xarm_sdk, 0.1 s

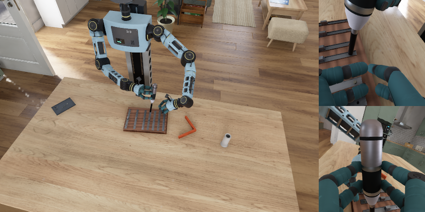R 440 281 161, 23 97 -1, 92 -21 33, 25, tips 18 -21 131, 19 21 130, -19 21 130, -19 -21 130. L 444 334 55, -12 -81 -57, -99 15 0, 0, tips 1 0 132, 19 -13 105, -19 -13 106, -19 13 106. Base. Camera 1331 548 1166, -62 -15 -77, -23 97 -1
right.set_servo_cartesian([440.2, 281.3, 160.5, 91.8, -70.6, 165.2])
right.set_gripper_position(194)
right.move_thumb(18.1, -21.0, 130.7)
right.move_index(18.6, 20.7, 130.2)
right.move_middle(-18.6, 20.7, 130.3)
right.move_ring(-18.6, -21.0, 130.2)
left.set_servo_cartesian([443.6, 333.8, 54.7, -179.8, -55.1, -98.5])
left.set_gripper_position(0)
left.move_thumb(1.4, 0.0, 132.2)
left.move_index(18.6, -12.8, 105.3)
left.move_middle(-18.6, -12.6, 105.8)
left.move_ring(-18.6, 12.7, 105.8)
base.move(0.0, 0.0, 0.0)

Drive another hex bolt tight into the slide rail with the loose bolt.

right.set_servo_cartesian([426.1, 286.0, 160.4, 92.5, -64.8, 164.5])
right.set_gripper_position(80)
right.move_thumb(18.3, -0.1, 122.0)
right.move_index(19.6, -10.3, 114.2)
right.move_middle(-17.6, -10.3, 115.3)
right.move_ring(-17.6, 10.0, 115.2)
left.set_servo_cartesian([443.8, 333.9, 54.6, -179.8, -55.0, -98.5])
left.move_thumb(1.3, 0.0, 132.1)
left.move_index(18.6, -12.9, 105.2)
left.move_middle(-18.6, -12.7, 105.8)
left.move_ring(-18.6, 12.9, 105.9)
